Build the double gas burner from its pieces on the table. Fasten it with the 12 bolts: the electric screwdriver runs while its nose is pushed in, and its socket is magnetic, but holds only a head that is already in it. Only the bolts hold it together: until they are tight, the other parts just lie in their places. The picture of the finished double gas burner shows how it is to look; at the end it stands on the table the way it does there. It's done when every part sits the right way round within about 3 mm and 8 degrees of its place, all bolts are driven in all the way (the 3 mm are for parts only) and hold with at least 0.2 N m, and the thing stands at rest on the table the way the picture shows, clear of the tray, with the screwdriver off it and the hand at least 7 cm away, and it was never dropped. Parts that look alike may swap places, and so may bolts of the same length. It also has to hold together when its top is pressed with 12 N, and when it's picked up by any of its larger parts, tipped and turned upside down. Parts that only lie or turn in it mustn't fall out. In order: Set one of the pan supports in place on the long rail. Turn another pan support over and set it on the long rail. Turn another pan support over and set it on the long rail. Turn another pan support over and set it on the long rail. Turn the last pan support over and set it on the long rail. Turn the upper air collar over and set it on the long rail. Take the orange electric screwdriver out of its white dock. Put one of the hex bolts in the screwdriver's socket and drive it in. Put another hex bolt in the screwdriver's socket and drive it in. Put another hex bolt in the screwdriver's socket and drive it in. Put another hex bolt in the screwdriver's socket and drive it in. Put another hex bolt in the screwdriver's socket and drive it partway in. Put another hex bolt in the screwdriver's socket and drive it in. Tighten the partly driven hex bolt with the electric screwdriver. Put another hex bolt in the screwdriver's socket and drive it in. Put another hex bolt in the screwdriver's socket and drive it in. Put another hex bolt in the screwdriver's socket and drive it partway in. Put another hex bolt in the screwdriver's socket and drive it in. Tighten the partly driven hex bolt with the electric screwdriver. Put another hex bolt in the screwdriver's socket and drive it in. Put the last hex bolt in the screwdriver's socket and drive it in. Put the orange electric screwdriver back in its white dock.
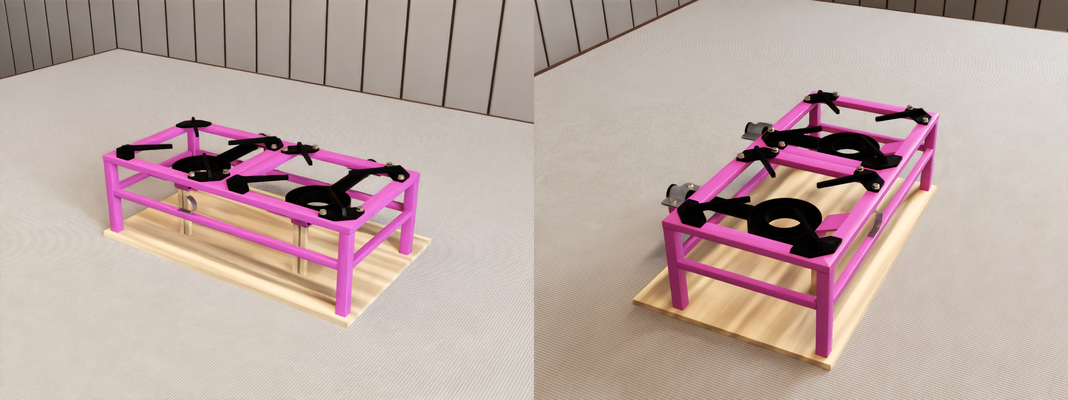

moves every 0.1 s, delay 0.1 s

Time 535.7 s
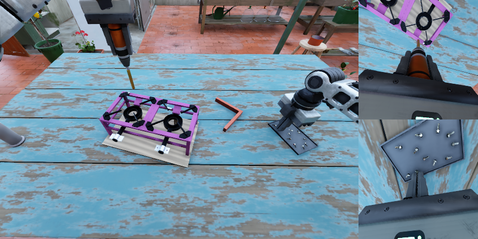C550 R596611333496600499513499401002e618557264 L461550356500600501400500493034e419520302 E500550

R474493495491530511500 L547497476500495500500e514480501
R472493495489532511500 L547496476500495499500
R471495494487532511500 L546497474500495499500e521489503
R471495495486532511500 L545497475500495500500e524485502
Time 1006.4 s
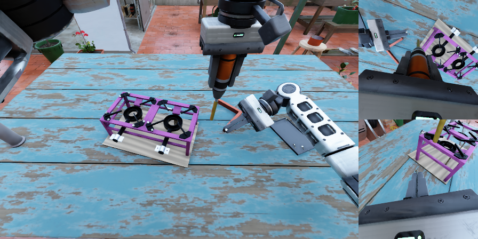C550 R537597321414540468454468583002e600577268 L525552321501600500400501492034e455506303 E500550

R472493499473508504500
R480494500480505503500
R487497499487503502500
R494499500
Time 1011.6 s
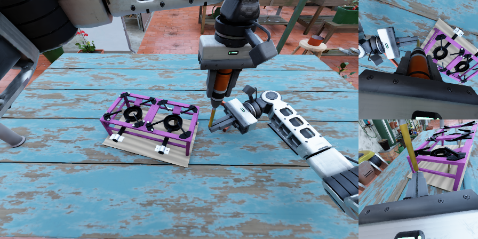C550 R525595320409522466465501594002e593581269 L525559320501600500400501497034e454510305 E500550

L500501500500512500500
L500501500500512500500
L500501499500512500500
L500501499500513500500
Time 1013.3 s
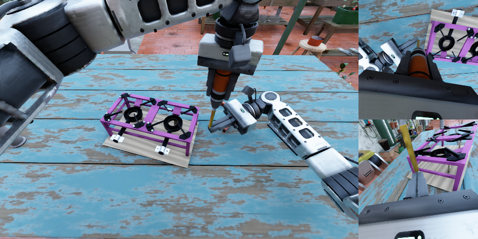C550 R525596320409522466465501594002e593581269 L525560320501600500407501536034e456521306 E500550

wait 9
L500501500500499500500
L500501499500498500500
L500501499500495500500
L500501499500492500500
L500501500500490500500
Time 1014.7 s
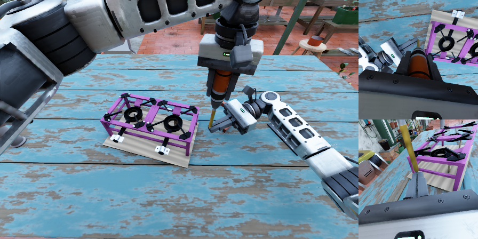C550 R525595320409522465465501594002e593581269 L525560320501600500405501532034e456521306 E500550

L500501500500489500500
L500501500499488501500
L500501500499488501500
L500501499500489500500
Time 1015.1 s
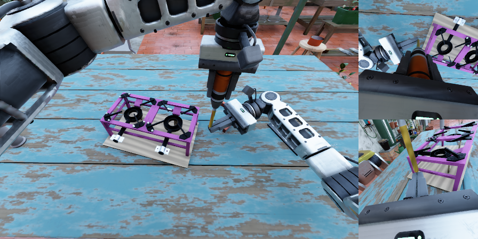C550 R525595320409522465465501594001e593581269 L525560320501600500402501517034e456521306 E500550

L499501499500489500500
L499501499500489500500
L500501500499490500500
L500501500499492501500
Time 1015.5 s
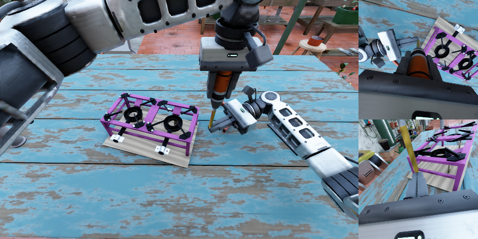C550 R525595320409522466465501594001e593581269 L525560320501600500400501501034e456521306 E500550

hold
hold
L499500499500500500500
hold
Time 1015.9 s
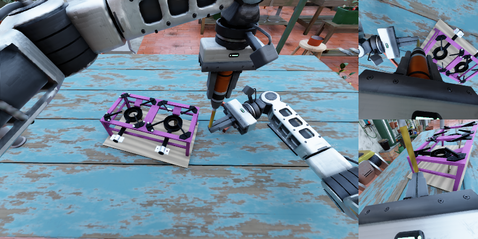C550 R525595320409522465465501594002e593581269 L525560320500600500400500494034e456521306 E500550

hold
L500501500e507522500
Re502503500
hold
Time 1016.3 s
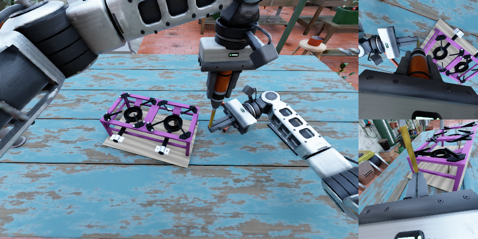C550 R525595320409522466465500594002e593582269 L525560320501600500400501494034e456524306 E500550

hold
hold
hold
hold
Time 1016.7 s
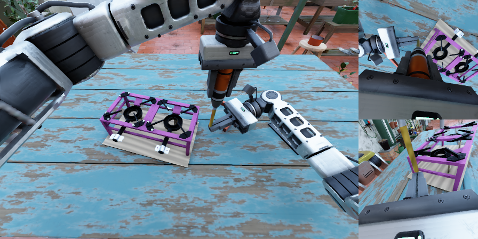C550 R525594320409522466465501594002e594581269 L525559320501600500400501494034e457525306 E500550

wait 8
L500500499500501500500
L499501499500502500500
L499501499499505500500
L499501500499509501500
L500501499499511501500
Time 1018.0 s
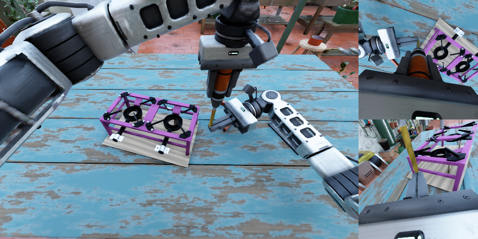C550 R525594320409522466465501594002e594581269 L525559320501600500400501497034e457525306 E500550

L500501499500512501500
L499501499500512501500
L499500500499512500500
L499500500499512500500
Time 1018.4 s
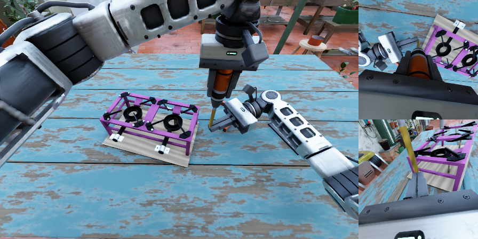C550 R525594320409522466465501594002e594581269 L525559320501600501401501514034e457525306 E500550

L500501499500512501500
L500501499500512501500
L500500499499512501500
L499500500499512501500
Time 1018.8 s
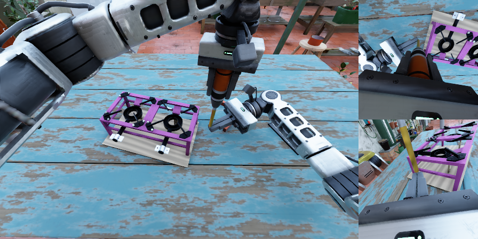C550 R525594320409522466465501594001e594581269 L525559320501600501405501532034e457525306 E500550

L500500499500512501500
L500500499500512501500
L499500500499512500500
L499500500499511500500
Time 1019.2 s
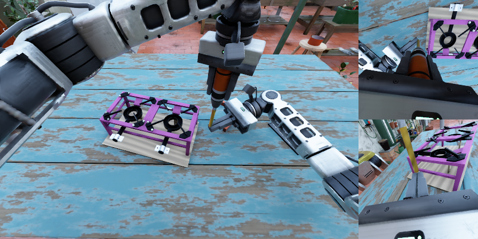C550 R525594320409522466465500594002e594581269 L525559320501600501412500548034e457525306 E500550

L500501500499511501500
L500500499500509501500
hold
hold
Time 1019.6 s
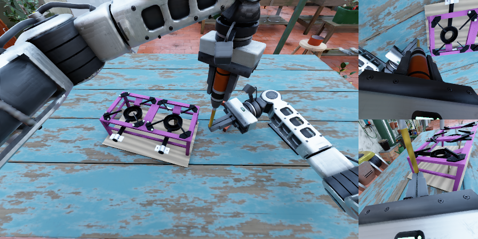C550 R525594320409522466465500594001e594581269 L525559320501600500421500562034e457525306 E500550

L500499500499500501500
hold
hold
L499499499e508522498
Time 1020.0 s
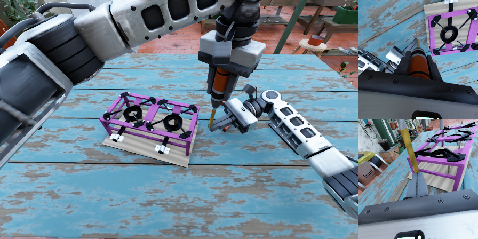C550 R525594320409522466465500594001e594581269 L525559320501600500422500562034e457525306 E500550

Re500499499
hold
hold
hold
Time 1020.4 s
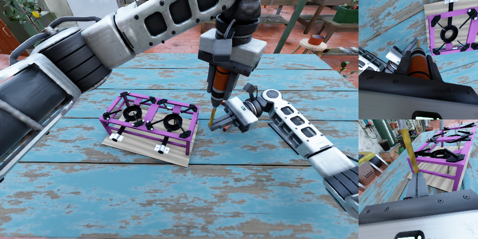C550 R525593320409522466465500594002e594580269 L525558320501600501422500562034e458529306 E500550

hold
hold
hold
hold
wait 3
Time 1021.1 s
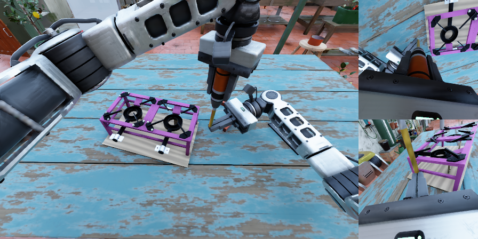C550 R525594320409522466465500594002e594581269 L525559320501600500422500562034e458530306 E500550

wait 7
R500501500500500500514
R500501500500500500511
hold
hold
R501499500 L500498500
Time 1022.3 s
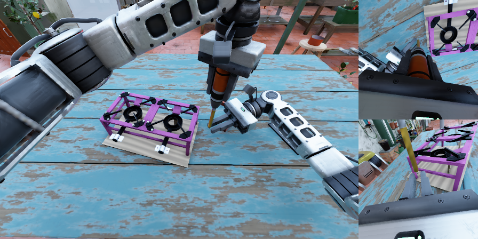C550 R525594320409522466465500594013e594581269 L525559320500600500422500562034e459530306 E500550

R504498501 L499494501
R511498503502500499540 L496488503e496490501
R519499504507499497540 L491482508e490478501
R528501504513497495540 L485480513e483470501
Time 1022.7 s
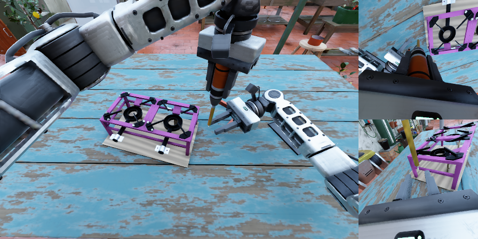C550 R528594321409523466465499594046e594580269 L524556321500600500422500562034e458528306 E500550

R536502504520494492540 L476482520e476468500
R542503504526491489540 L468486526e470469499
R545506504530489487500 L462493531e468474497
R547506504531486486500 L460497533
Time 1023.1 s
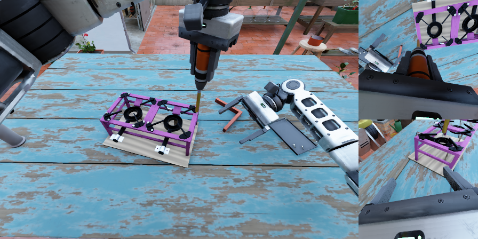C550 R544596323417545468454475585110e601575269 L513550330500600500422500562034e449516306 E500550

R549506503531483485500 L458500533e473497498
R550505504529481484500 L460503530
R550505504527479484500 L465505526
R550506503525477483500 L474507520
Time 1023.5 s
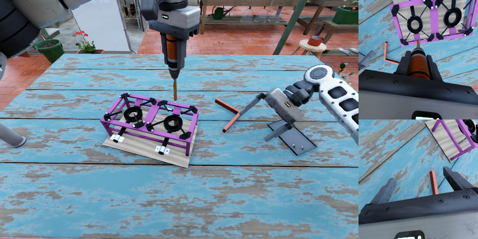C550 R566598325438575476428456554110e610567267 L495552344500600500422501562034e437513306 E500550

R550506504523476482500 L482507514
R549505504521475481500 L490506508
R549504505519473481500 L496504504
R548503505516473481500 L500502501
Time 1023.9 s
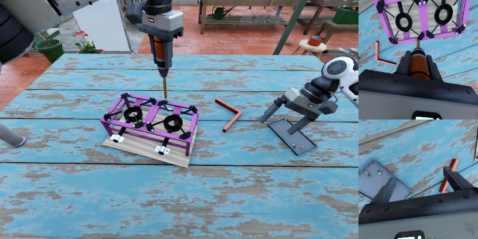C550 R587601326467594487406468509110e616560263 L488555349500600500422500562034e433516305 E500550

R545504505513475481500
R539505504510478483500
R529508503507483487500 L500499499
R519508502504489492500
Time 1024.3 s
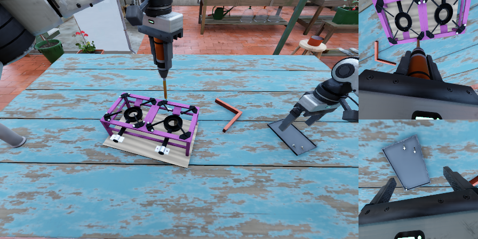C550 R605602328495600497404495472110e621554259 L489556349500600500422500562034e433516305 E500550

R509507500502495496500
R503505499
R500503500500500499500
hold
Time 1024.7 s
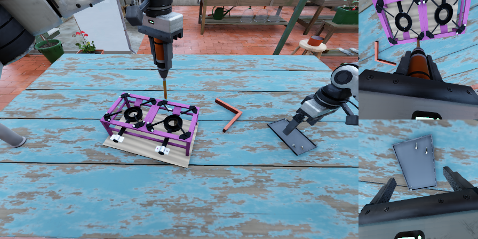C550 R609605328501600500406501465110e622553257 L489556349500600500422500562034e433516305 E500550

hold
hold
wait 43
L501501500
L502503501
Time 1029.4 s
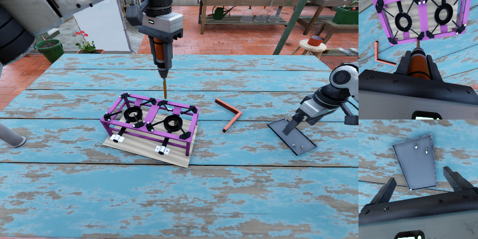C550 R609605329501600500406501465110e621554258 L489556349500600500422500562034e433516305 E500550

L502504501
L501504500
hold
hold
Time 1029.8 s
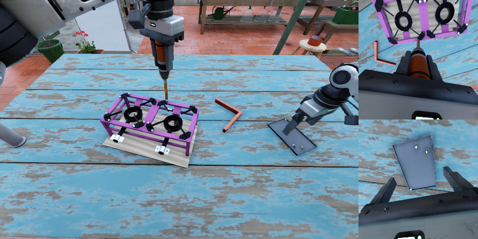C550 R609605329501600500406501465110e621554258 L489557350500600500422500562034e434517306 E500550

hold
hold
Le500509501
hold
hold
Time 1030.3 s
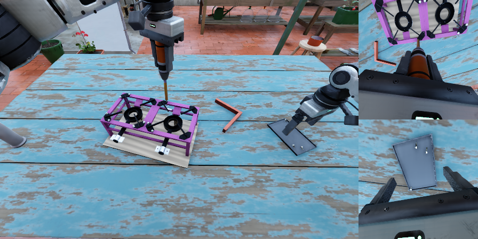C550 R609606329501600500406501465110e621554258 L489558350500600500422500562034e434519306 E500550

R500500499
hold
hold
hold
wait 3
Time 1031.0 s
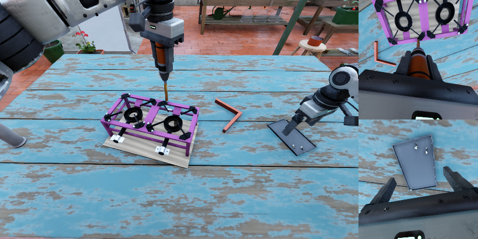C551 R611612328501600500406501465110e623560257 L491564349500600500422500562034e436526306 E500550

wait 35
L500500500
L499501500
L499502500
hold
L500501499
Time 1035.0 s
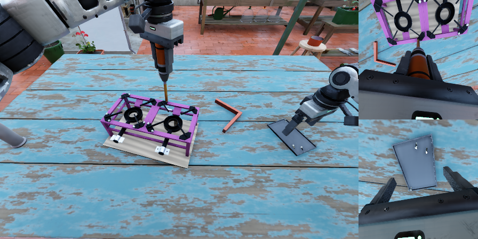C551 R611612328501600500406501465110e623560257 L491565349500600500422500562034e435526306 E500550

hold
L500501500
hold
hold
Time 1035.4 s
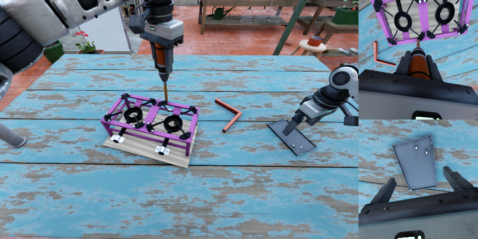C551 R611612328501600500406501465110e623560257 L491565349500600500422500562034e435526306 E500550

Le501510501
Re500500500
Le500504500
Re500503500
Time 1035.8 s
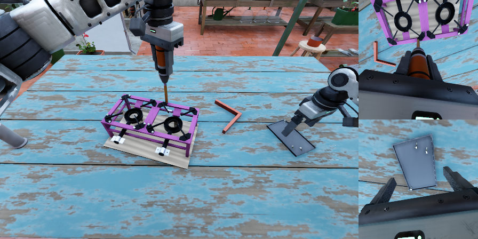C551 R611613328501600500406501465110e623560257 L491566349500600500422500562034e436530306 E500550

L500501500
hold
hold
hold
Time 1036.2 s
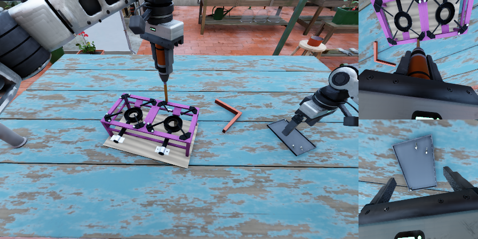C551 R611612328501600500406501465110e623560257 L491565349500600500422500562034e436529306 E500550

hold
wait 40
L501501499
hold
hold
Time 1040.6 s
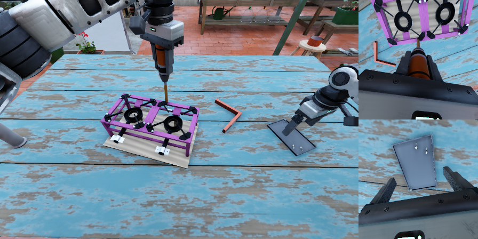C551 R611612328501600500406501465110e623560257 L491565349500600500422500562034e436529306 E500550

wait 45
L500503500
L499505500
L499505501
hold
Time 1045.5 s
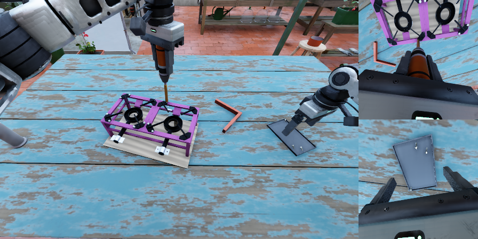C551 R611612328501600500406501465110e623560257 L491566349500600501422500562034e436530306 E500550

L500504500
hold
hold
hold
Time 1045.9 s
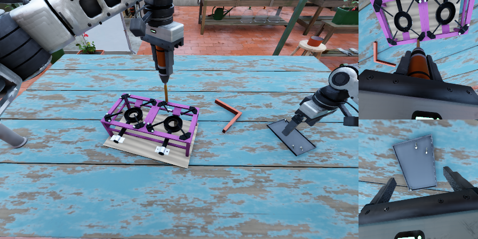C551 R611612328501600500406501465110e623560257 L491566349500600500422500562034e436530306 E500550

hold
hold
hold
hold
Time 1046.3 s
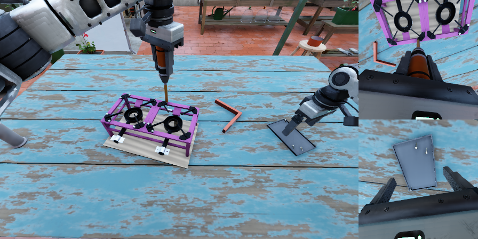C551 R611612328501600500406501465110e623560257 L491566349500600500422500562034e436530306 E500550

hold
hold
hold
hold
